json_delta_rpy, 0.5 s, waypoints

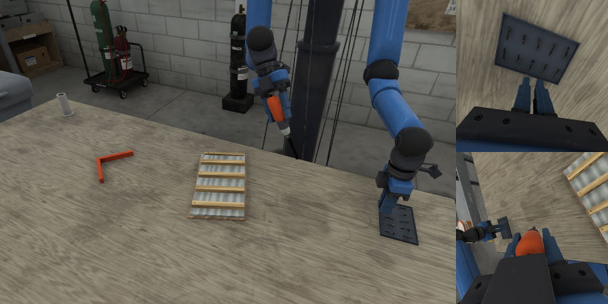R 500 22 262, 33 45 -83, 0 -88 -48, 39. L 508 360 54, -1 0 -100, 97 23 -1, 12. Base. Camera 1240 206 665, -74 -35 -58, -43 90 1

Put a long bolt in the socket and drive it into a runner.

{"right": {"position": {"x": -0.6, "y": -2.0, "z": 1.0}, "rotation": {"roll": 0.2, "pitch": -0.1, "yaw": 0.0}, "grip": 0.01}, "left": {"position": {"x": -0.3, "y": -1.7, "z": 1.0}, "rotation": {"roll": 0.2, "pitch": 0.0, "yaw": 0.0}}, "base": {"forward": 0.6, "left": 23.7, "turn_left": 0.0}}
